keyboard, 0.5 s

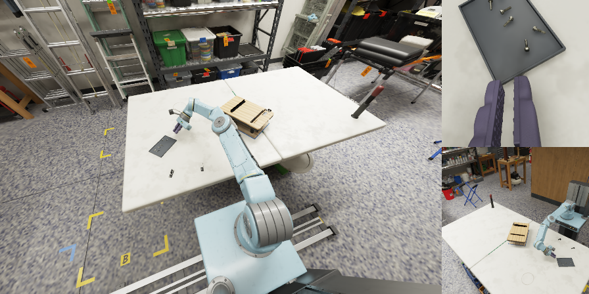R -283 649 647, -61 57 -55, -67 -1 74, 11. Base. Camera 706, 0 78 62, 100 0 0

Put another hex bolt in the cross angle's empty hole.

B 0 62 -0.1
